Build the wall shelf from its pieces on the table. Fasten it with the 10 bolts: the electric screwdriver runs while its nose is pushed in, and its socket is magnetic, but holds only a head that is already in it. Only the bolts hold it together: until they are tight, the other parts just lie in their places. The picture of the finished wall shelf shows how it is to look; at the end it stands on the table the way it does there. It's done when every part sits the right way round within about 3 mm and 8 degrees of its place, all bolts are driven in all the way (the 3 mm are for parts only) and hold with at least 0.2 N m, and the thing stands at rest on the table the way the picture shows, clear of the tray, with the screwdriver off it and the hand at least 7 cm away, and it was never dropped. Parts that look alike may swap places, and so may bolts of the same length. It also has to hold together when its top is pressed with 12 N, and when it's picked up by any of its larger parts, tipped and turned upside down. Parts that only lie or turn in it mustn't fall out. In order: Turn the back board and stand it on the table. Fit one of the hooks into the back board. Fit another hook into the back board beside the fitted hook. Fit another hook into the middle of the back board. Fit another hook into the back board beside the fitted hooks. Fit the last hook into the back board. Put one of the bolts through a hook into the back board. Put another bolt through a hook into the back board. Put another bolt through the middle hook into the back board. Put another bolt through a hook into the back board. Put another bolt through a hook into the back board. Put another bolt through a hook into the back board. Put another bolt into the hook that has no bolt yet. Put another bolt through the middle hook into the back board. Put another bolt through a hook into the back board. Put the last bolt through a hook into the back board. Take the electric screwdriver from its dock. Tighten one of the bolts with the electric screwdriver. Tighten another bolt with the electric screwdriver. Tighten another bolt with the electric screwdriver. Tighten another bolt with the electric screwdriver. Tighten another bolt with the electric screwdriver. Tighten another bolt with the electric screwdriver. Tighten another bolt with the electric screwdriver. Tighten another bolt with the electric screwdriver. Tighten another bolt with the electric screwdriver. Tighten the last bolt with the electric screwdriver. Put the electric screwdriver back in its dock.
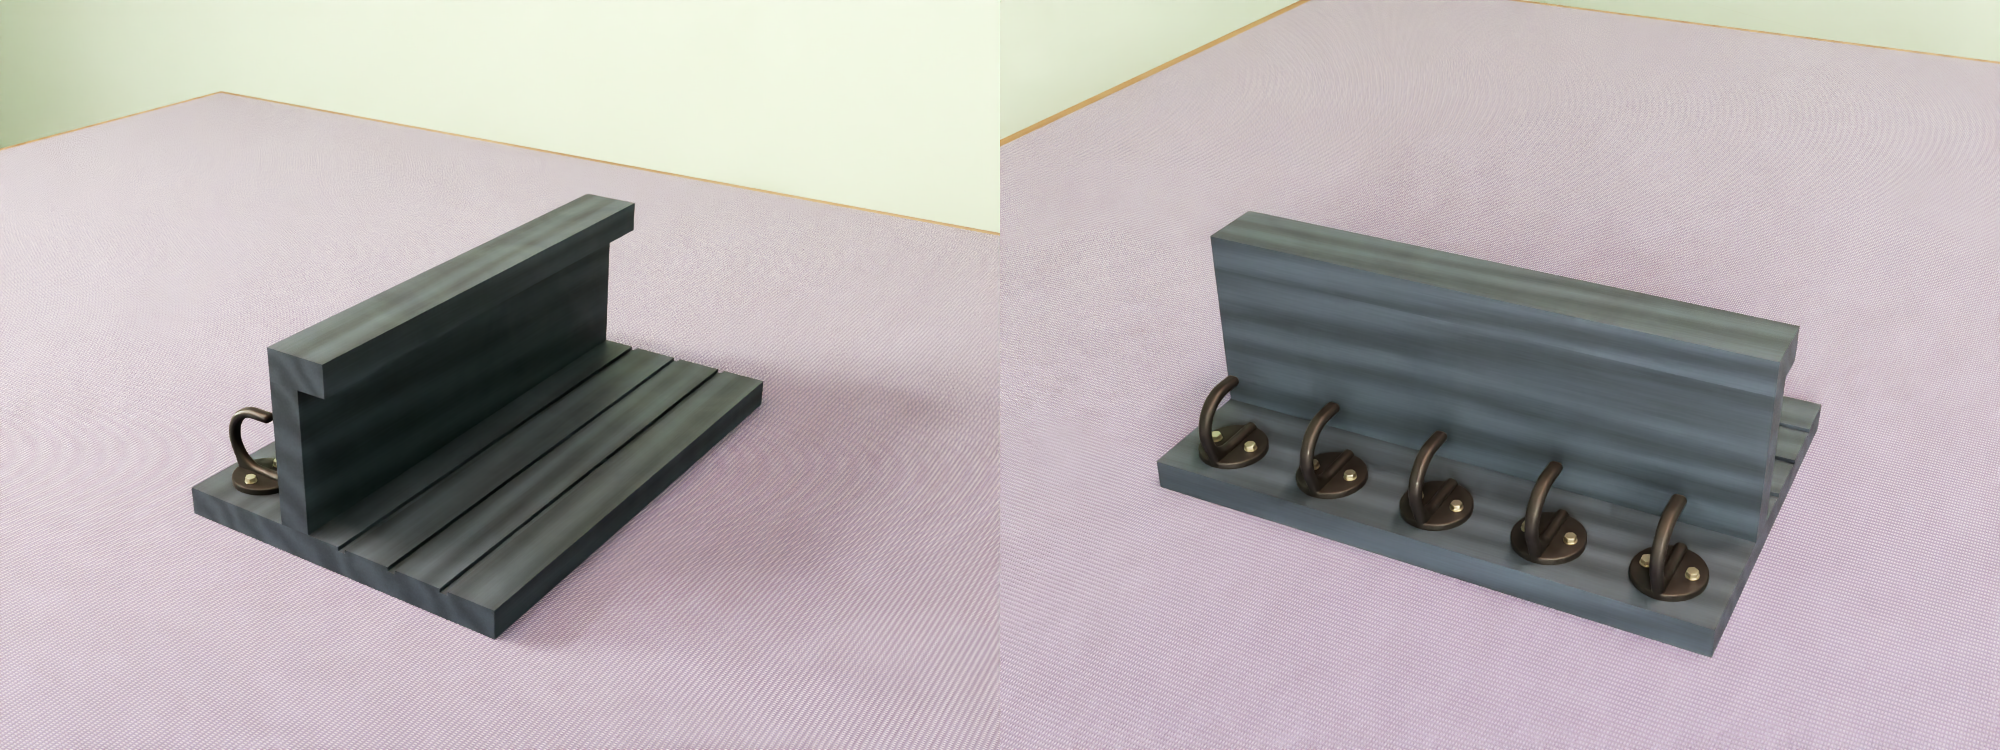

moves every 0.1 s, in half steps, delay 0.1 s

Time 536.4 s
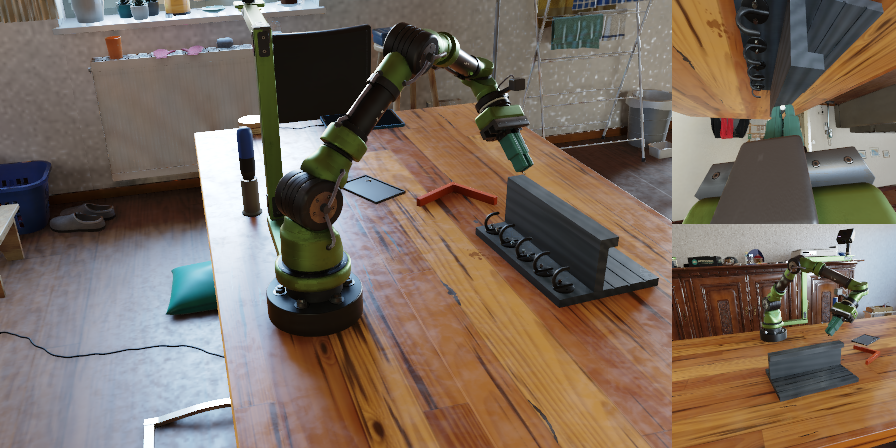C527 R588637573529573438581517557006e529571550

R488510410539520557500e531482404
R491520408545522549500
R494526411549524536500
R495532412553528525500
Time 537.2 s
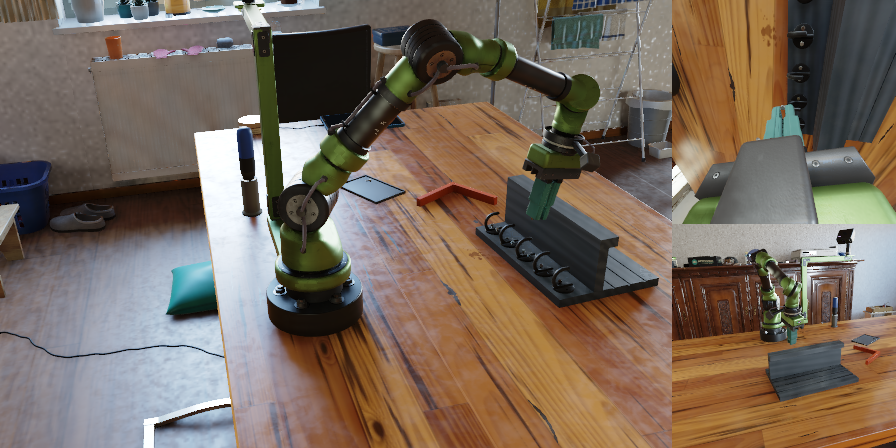C527 R585648536478597504588518544006e532563508

R521556443541546479500
R524558464529540479500
R521556484519530482500
R513550499512518489500
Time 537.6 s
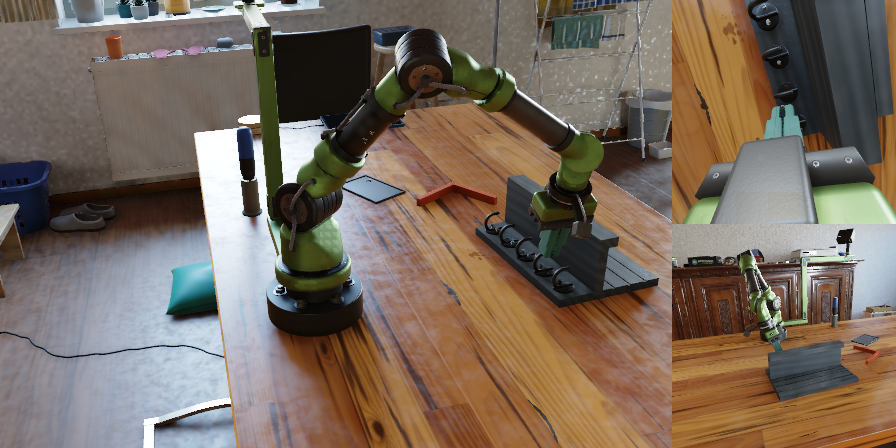C527 R589660526497594534598497517006e527563491

R507544507506508495500
R502534511
R501524510
R501512504
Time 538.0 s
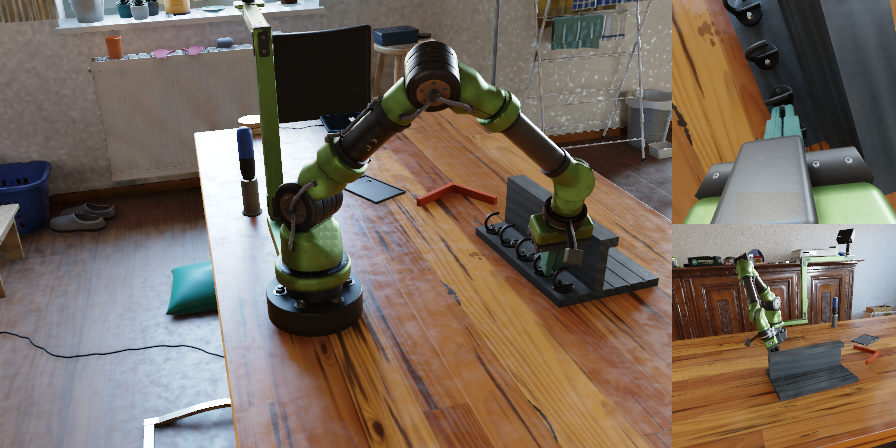C527 R590669528503593538599493511006e530567488

hold
hold
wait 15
R501504501
hold
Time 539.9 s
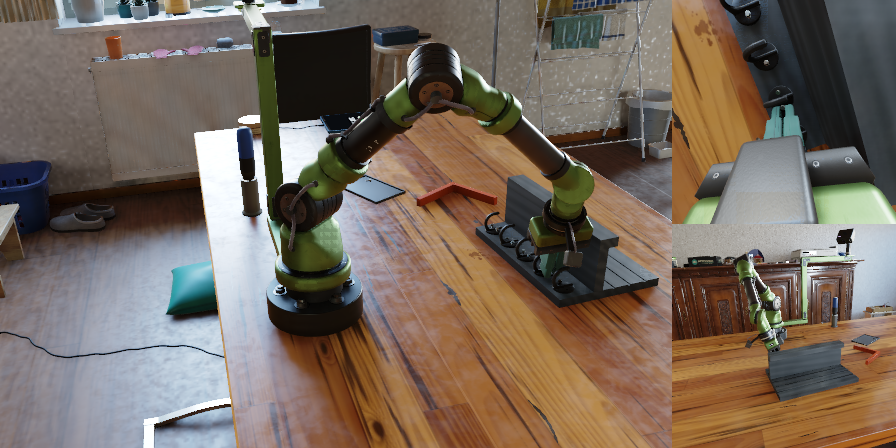C527 R590670528503593538599493511006e531568488

R500506500
hold
hold
R500502500
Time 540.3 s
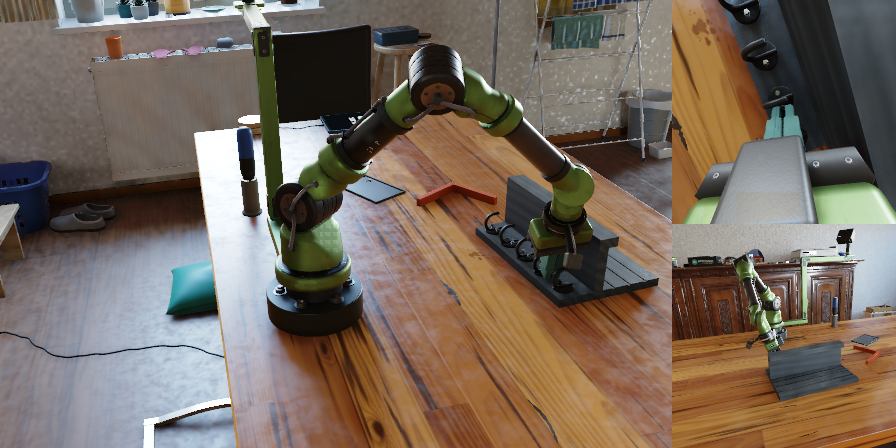C527 R590671528503593538599492511006e531568488

hold
R503502500
hold
hold
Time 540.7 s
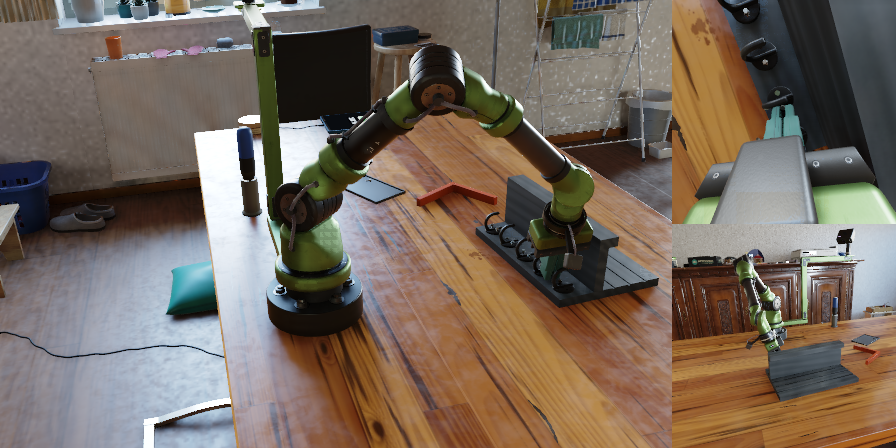C527 R590671528503593538599493511006e531568488

R500502500
hold
hold
hold
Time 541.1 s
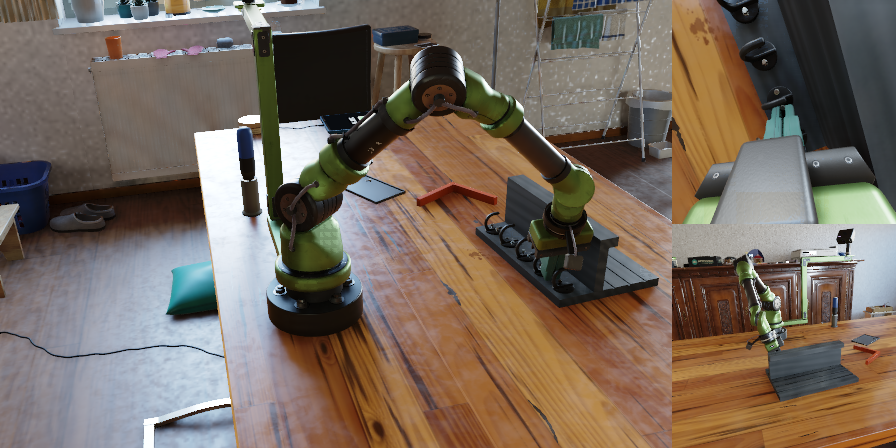C527 R591671528503593538599493511006e532569488

hold
hold
hold
hold
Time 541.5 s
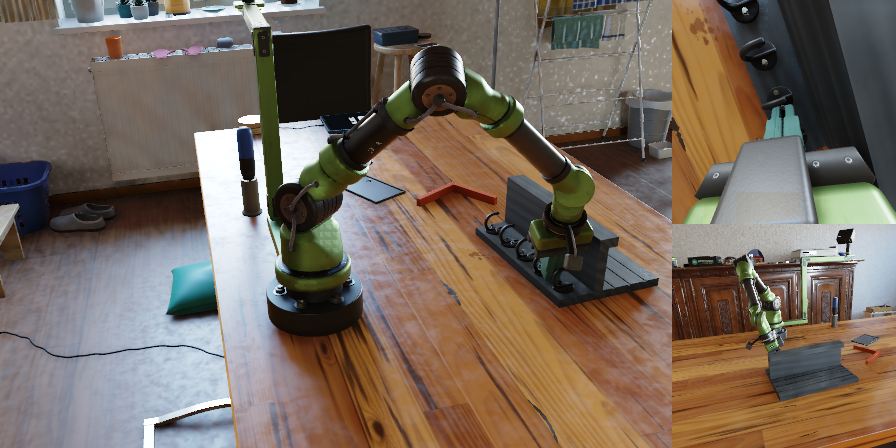C527 R591671528503593538599493511006e532569488

hold
hold
hold
hold
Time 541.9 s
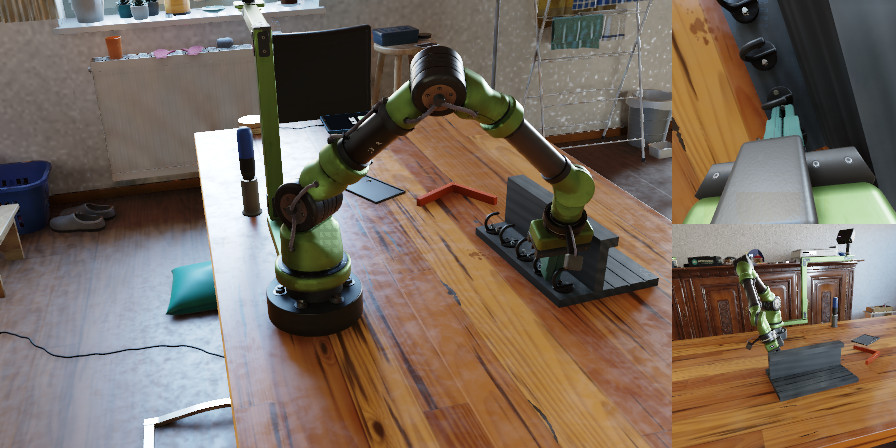C527 R591671528503593538599493511006e532569488

hold
hold
hold
hold
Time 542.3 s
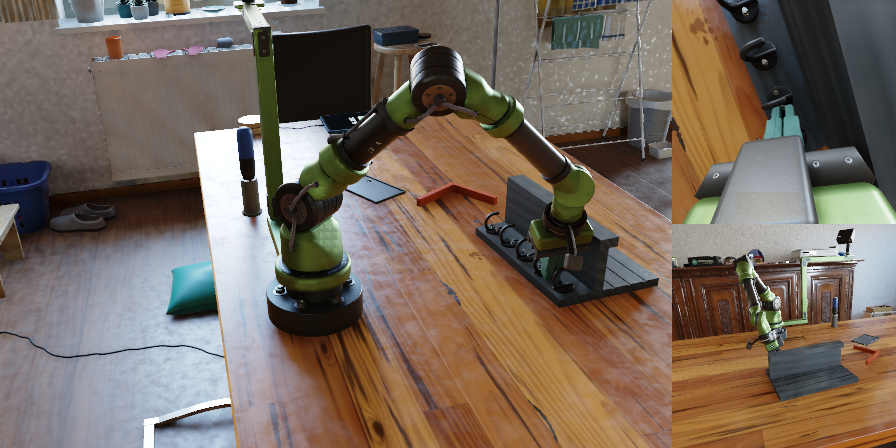C527 R591671528503593538599493511006e532569488

hold
hold
hold
R499498499
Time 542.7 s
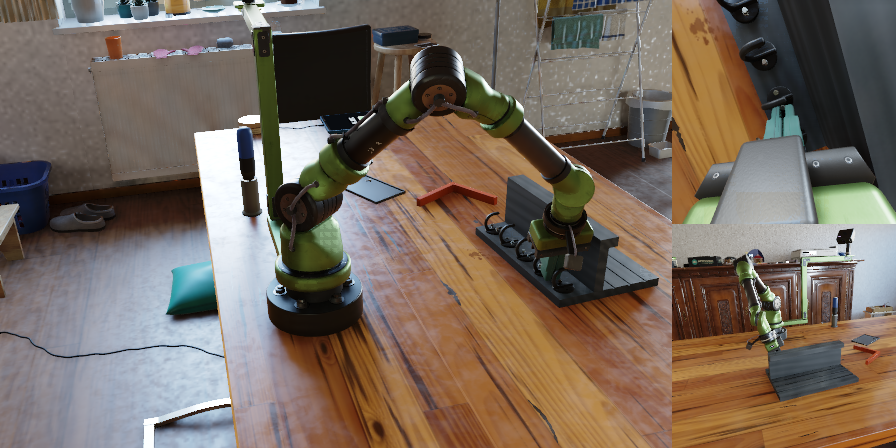C527 R591671528503593538599493511006e532569488

hold
R500500500500500500514
R500500500500500500504
hold
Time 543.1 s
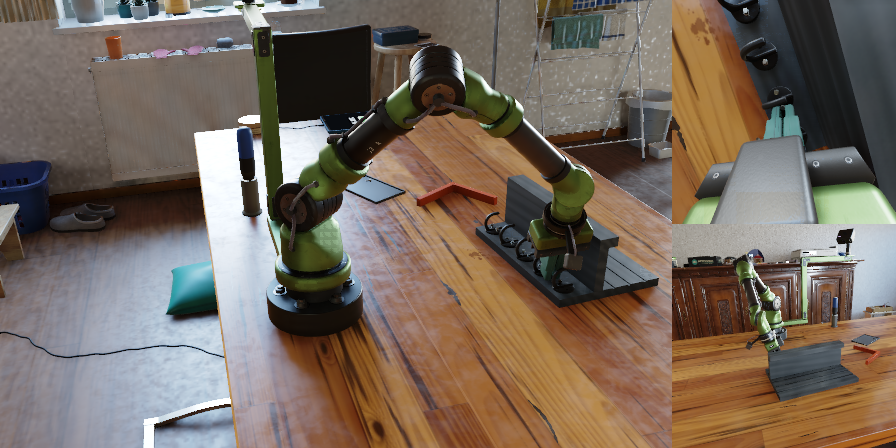C527 R590671528503593538599493511006e531568488

hold
hold
hold
hold
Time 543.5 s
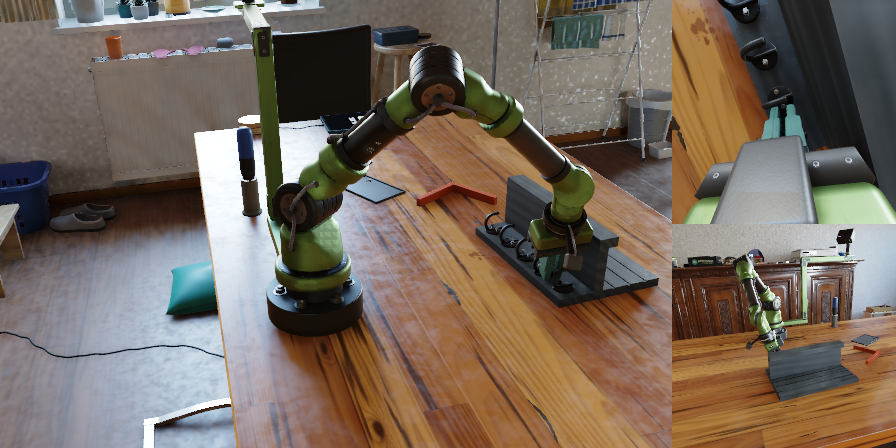C527 R590671528503593538599492511010e531568488

hold
hold
hold
hold
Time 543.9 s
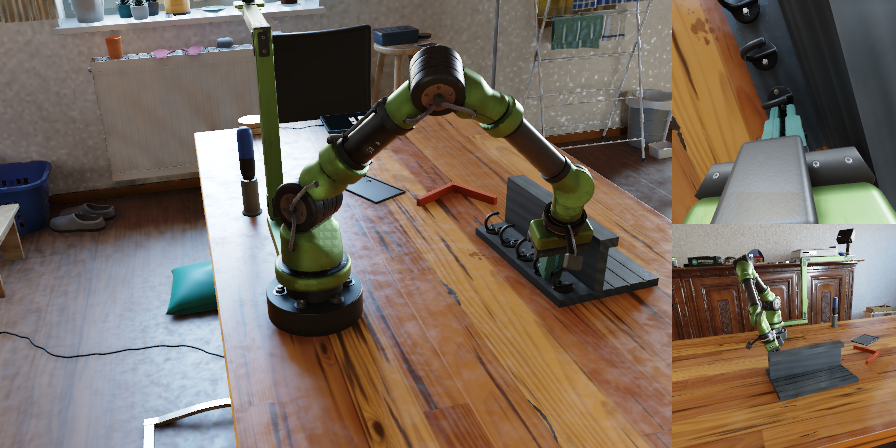C527 R590671528503593538599492511010e531568488

hold
hold
hold
hold
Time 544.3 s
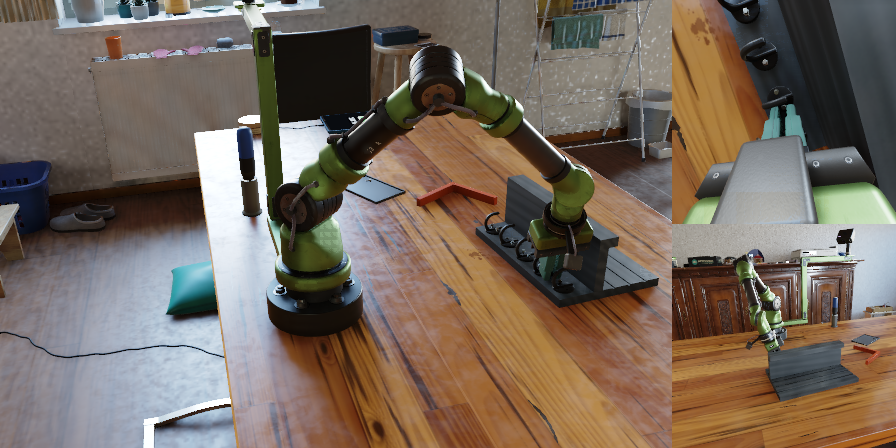C527 R590671528503593538599492511010e531568488

hold
hold
hold
hold
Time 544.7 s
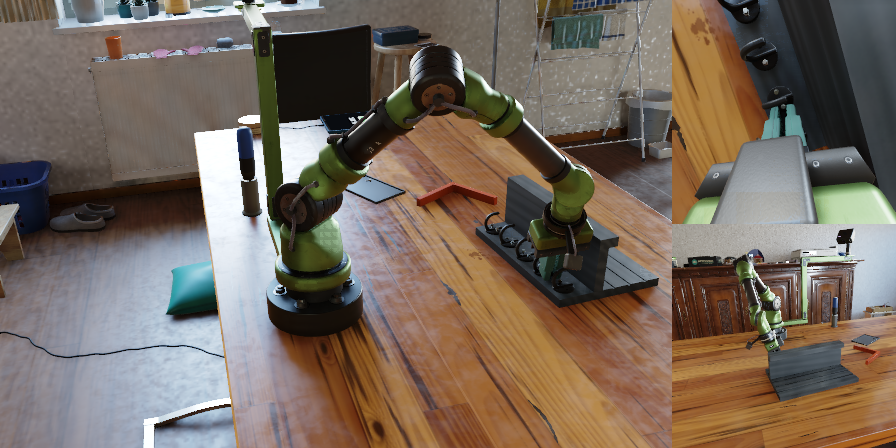C527 R590671528503593538599492511010e531568488

hold
hold
hold
hold
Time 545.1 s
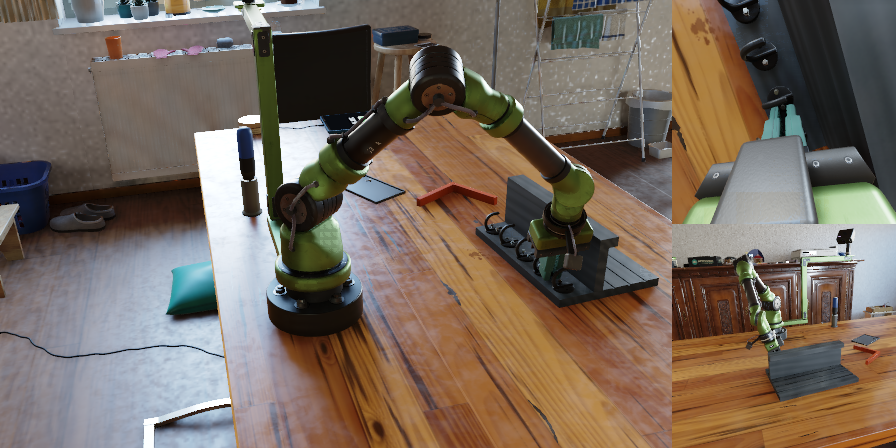C527 R590671528503593538599492511010e531568488

hold
hold
hold
hold
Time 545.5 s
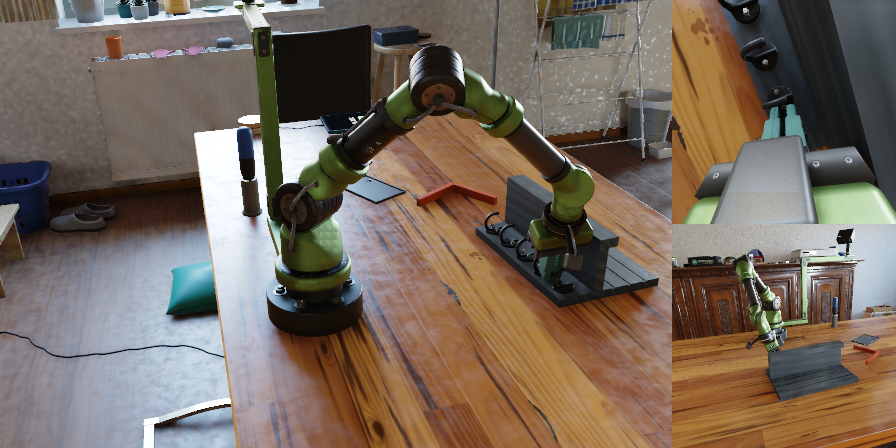C527 R590671528503593538599492511010e531568488

hold
hold
hold
hold
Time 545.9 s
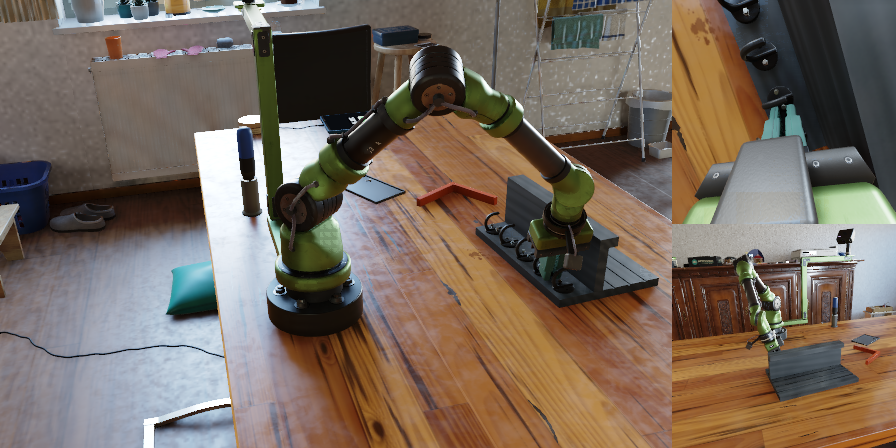C527 R590671528503593538599492511010e531568488

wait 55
R500494497
R500488494
R502476490
R501464489
